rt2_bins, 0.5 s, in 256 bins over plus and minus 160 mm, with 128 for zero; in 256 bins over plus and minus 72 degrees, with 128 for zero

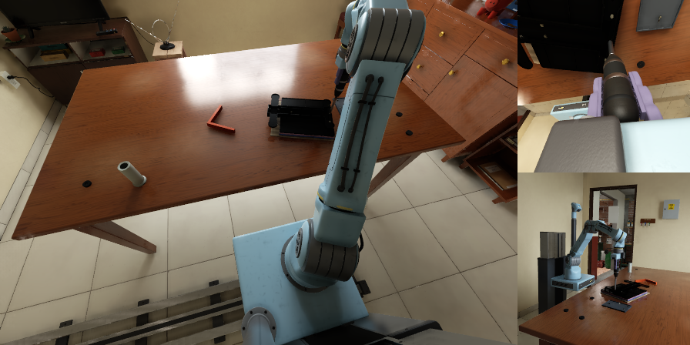R 589 -280 204, 0 0 -100, 0 -100 0, 32. Base. Camera 8 168 624, 52 -13 -84, -24 -97 0

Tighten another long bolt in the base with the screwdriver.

0 128 128 123 128 128 128 255 128 128 128
